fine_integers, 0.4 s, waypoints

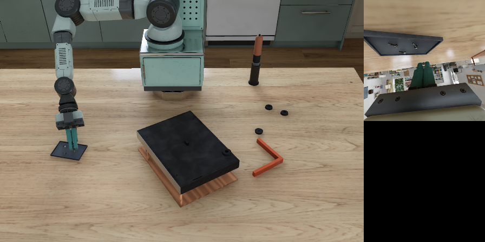R 427 -349 50, 80 20 -57, -24 97 0, 6. Camera 1460 63 1033, -77 -1 -64, -1 100 -1
42659,-34877,5010,-2686,21664,1386,586

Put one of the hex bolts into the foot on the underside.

43492,-30111,12752,-3667,22390,1677,0
